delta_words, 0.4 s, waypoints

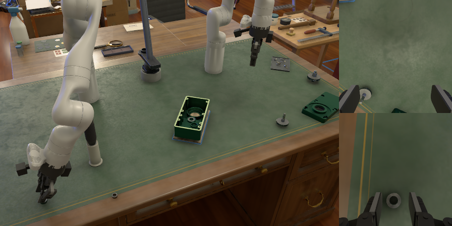R -392 781 635, -44 89 -12, -42 -9 90, 35. L 348 604 1177, 0 100 1, 31 -1 95, 85. Camera 829, 0 60 80, 100 0 0

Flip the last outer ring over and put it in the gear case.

R right 2 down 14 away 1 tipnear 7 cw 10 tipleft 6 L right 0
